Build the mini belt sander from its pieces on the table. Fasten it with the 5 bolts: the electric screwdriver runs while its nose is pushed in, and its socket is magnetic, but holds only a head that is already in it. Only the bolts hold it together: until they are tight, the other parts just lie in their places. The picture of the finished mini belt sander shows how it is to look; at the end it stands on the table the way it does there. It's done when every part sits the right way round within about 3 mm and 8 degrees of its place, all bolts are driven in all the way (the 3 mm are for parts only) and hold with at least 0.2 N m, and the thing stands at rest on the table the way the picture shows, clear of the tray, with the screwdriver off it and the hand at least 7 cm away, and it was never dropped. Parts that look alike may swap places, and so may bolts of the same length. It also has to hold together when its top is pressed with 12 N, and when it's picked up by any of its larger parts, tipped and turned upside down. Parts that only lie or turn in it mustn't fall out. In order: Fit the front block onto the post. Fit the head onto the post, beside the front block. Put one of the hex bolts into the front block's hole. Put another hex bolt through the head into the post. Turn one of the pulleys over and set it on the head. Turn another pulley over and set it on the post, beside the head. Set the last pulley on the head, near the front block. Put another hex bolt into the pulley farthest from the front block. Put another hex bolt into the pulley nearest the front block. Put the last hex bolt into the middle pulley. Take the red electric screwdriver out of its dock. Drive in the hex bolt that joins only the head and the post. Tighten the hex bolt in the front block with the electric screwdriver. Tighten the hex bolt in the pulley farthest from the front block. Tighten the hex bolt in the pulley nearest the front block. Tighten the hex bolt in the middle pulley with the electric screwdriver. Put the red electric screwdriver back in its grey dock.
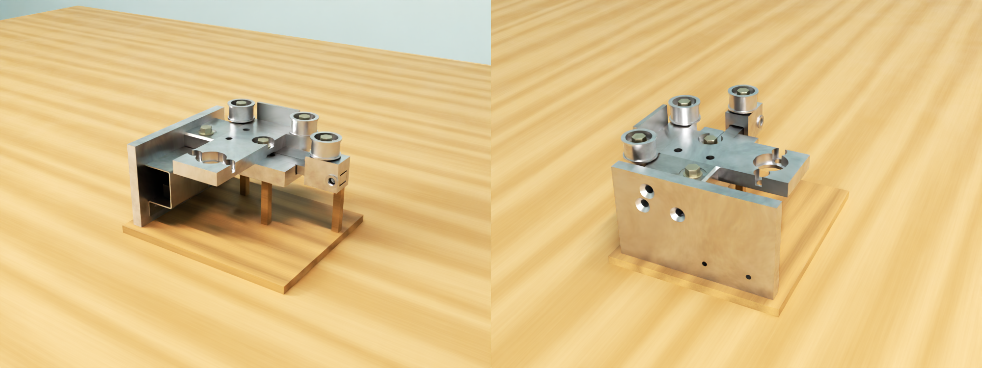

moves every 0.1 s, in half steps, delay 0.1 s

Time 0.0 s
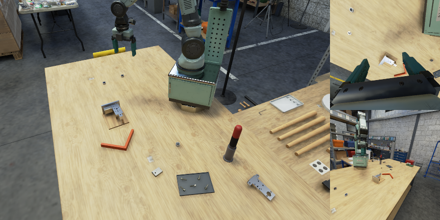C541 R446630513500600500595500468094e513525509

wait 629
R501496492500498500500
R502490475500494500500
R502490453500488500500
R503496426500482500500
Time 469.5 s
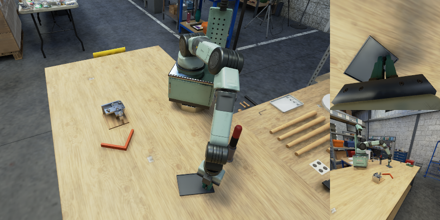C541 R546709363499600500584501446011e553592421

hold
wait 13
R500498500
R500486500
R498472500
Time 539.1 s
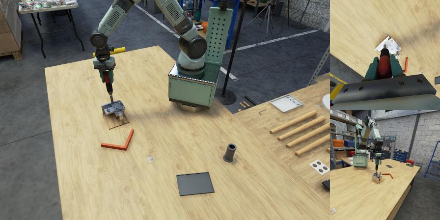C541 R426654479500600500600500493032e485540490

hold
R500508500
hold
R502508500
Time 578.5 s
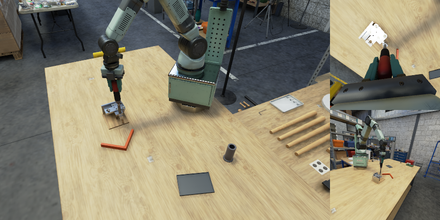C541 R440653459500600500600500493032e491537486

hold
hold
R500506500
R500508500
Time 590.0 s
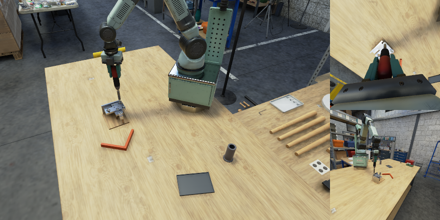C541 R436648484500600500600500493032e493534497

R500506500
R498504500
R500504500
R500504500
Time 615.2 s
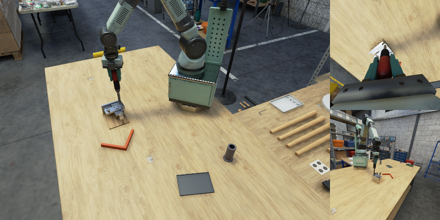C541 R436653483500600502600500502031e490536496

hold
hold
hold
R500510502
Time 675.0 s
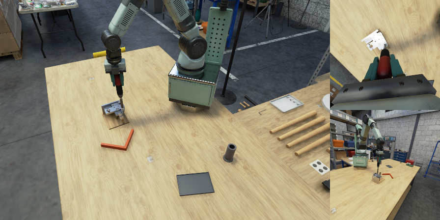C541 R442651469500600502599500515031e494534491

R505498507
R505498507
R503498506
hold
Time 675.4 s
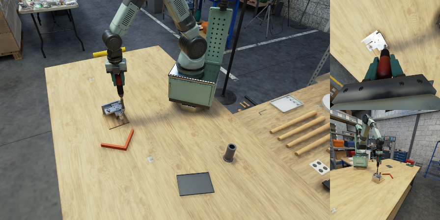C541 R443651470500600502599500515031e495534492

hold
hold
hold
hold
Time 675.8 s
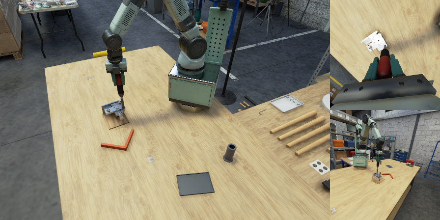C541 R443651470500600502599500515031e494534492

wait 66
R500502500
R500506500
R500510500
R500512500
hold
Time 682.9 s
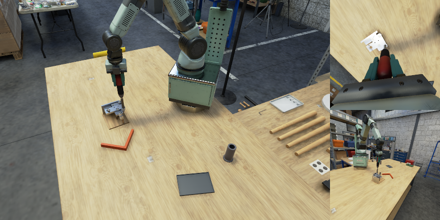C541 R442652470500600502599500515031e494534492

hold
R500508500
hold
hold
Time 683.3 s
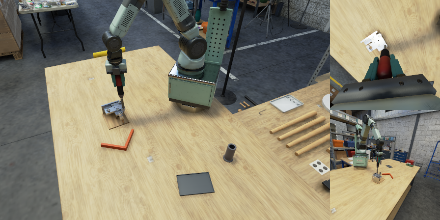C541 R442653470500600502599499515031e493535492

R502510502
hold
hold
hold
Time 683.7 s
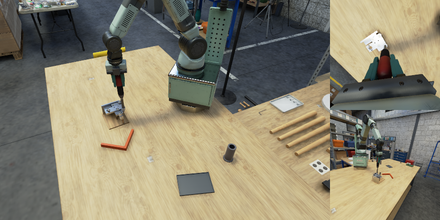C541 R442653471500600502599500515031e493535492

R500508500
R500510500
hold
hold
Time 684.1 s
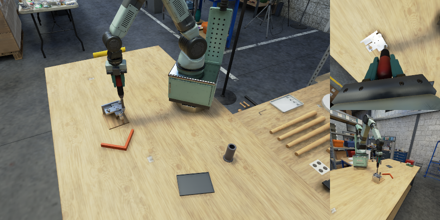C541 R442653471500600502599499515031e493535492

hold
hold
R502510500
hold
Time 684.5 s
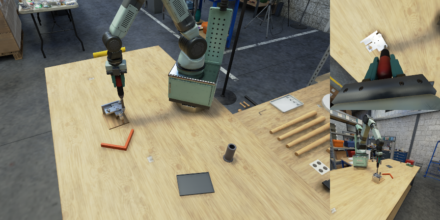C541 R442653471500600502599500515031e493535491

R500510502
R500510502
hold
hold
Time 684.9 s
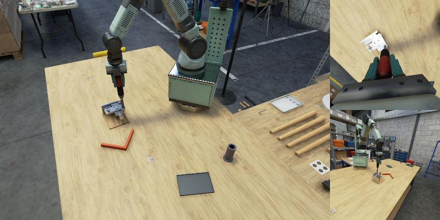C541 R442654471500600502599500515031e493535492

hold
R500510500
hold
R502510500
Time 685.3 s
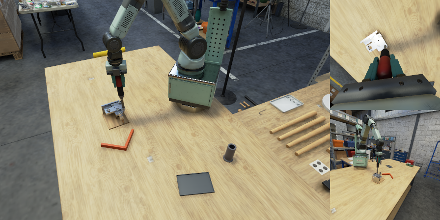C541 R442654471500600502599499515031e493535491

hold
hold
R500510502
hold
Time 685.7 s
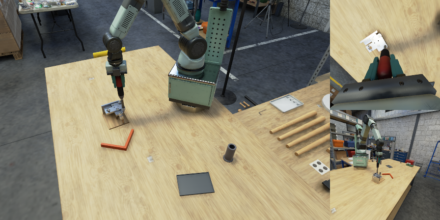C541 R442654470500600502599500515031e493535491

R500510500
hold
hold
hold
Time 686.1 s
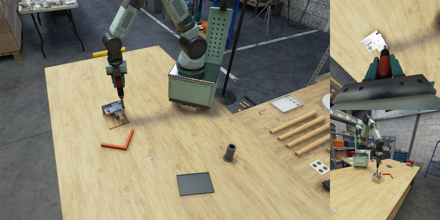C541 R442654470500600502599500515031e492535491

R500510502
hold
hold
R500510500
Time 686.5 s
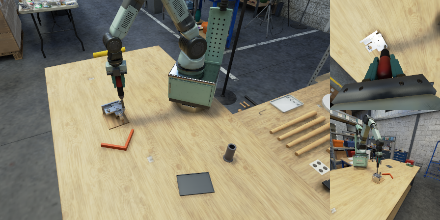C541 R442654471500600502599500516031e492535491

hold
hold
hold
hold
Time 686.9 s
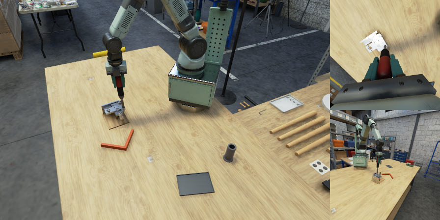C541 R442654471500600502599499515031e492535491

hold
hold
hold
hold
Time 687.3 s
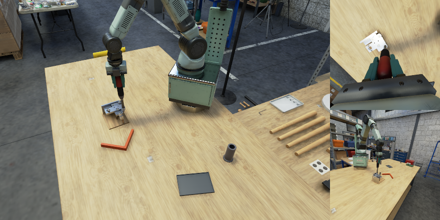C541 R442654471500600502599499515031e492535491

hold
hold
hold
hold
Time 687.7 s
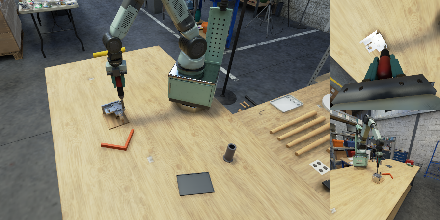C541 R442654471500600502599499515031e492535491

hold
hold
hold
hold
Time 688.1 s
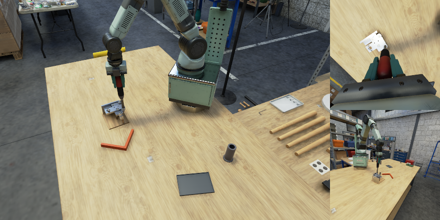C541 R442654471500600502599499515031e492535491

hold
hold
hold
hold
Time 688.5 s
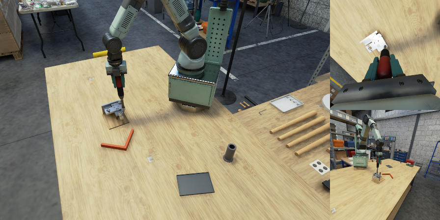C541 R442654471500600502599499515031e492535491

hold
hold
hold
hold
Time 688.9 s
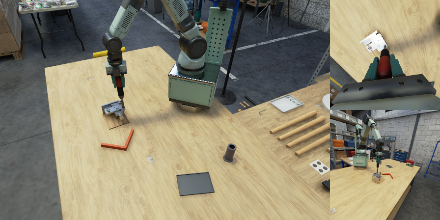C541 R442654471500600502599499515031e492535491

hold
hold
hold
hold
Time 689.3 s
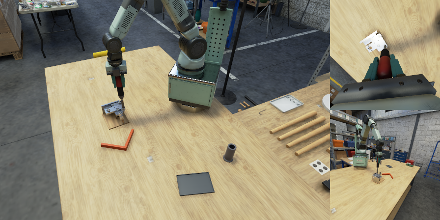C541 R442654470500600502599499515031e492535491

hold
hold
hold
hold
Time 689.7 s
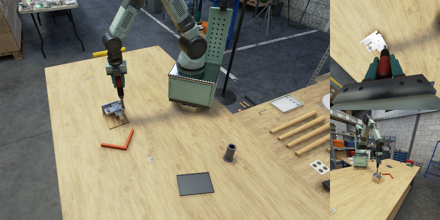C541 R442654471500600502599499515031e492535491

hold
hold
hold
hold
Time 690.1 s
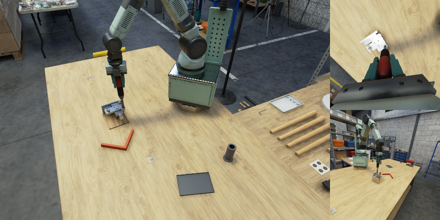C541 R442654471500600502599499515031e492535491

hold
hold
hold
hold
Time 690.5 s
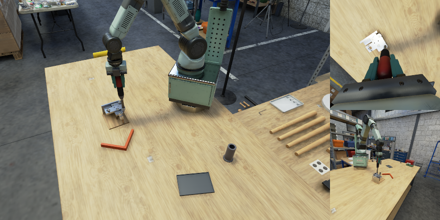C541 R442654471500600502599499515031e492535491

hold
hold
hold
hold
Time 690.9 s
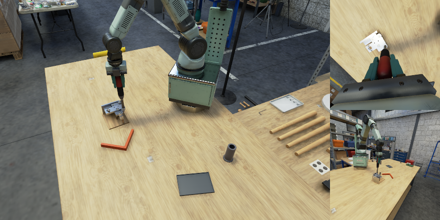C541 R442654471500600502599499515031e492535491

hold
hold
hold
hold
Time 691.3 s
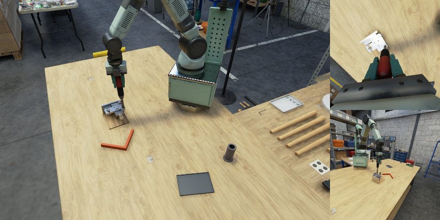C541 R442654471500600502599499515031e492535491

hold
hold
hold
hold
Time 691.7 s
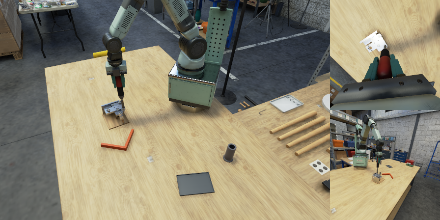C541 R442654471500600502599499515031e492535491

hold
hold
hold
hold
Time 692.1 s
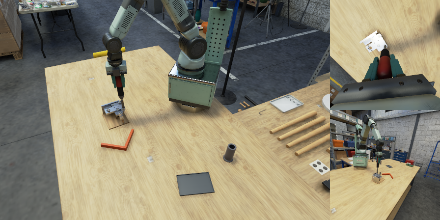C541 R442654471500600502599499515031e492535491

hold
hold
hold
hold
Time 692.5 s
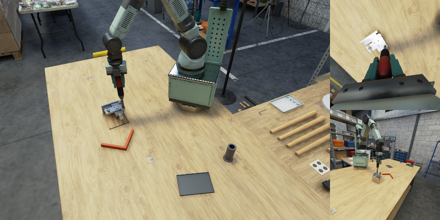C541 R442654471500600502599499515031e492535491

hold
hold
hold
hold
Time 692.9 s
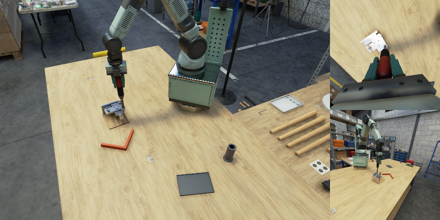C541 R442654471500600502599499515031e492535491

hold
hold
hold
hold
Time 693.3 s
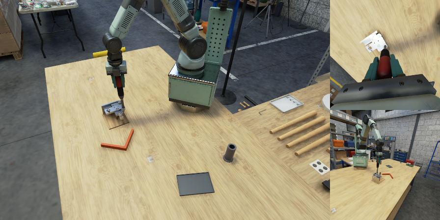C541 R442654471500600502599499515031e492535491

hold
hold
hold
hold
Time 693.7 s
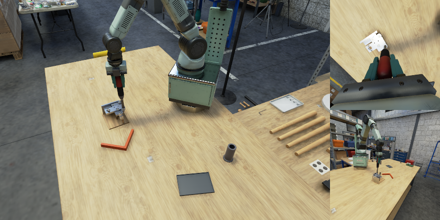C541 R442654471500600502599499515031e492535491

hold
hold
hold
hold
